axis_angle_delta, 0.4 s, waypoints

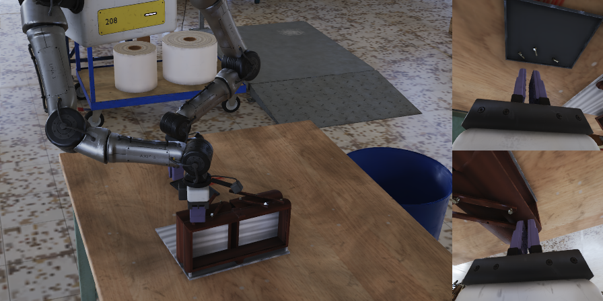R 506 -59 183, 0 1 -100, 86 -51 0, 6. L 109 123 62, 0 0 -100, 100 -1 0, 10. Base. Camera 1778 -906 1174, -71 52 -46, 58 81 2

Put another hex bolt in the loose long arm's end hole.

right position: 0.0 0.0 0.1; rotation: -0.64 -0.71 0.28 0.1; gripper: 2.1
left position: 0.9 0.4 -0.8; rotation: -0.04 0.00 1.00 14.3
base: 0.0 0.0 0.0
